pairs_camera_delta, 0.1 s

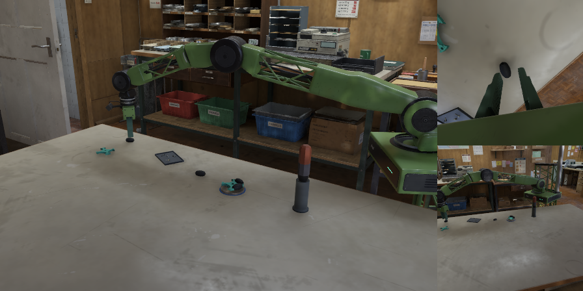R -381 -43 1737, 0 94 35, -24 -34 91, 32. Base. Camera 599, 0 -94 -35

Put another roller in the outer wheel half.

position x=+0 y=+0 z=-1 rotation rx=+0.1 ry=-0.1 rz=+0.2 grip=-1 | base forward=+0 left=+0 turn_left=+0.0
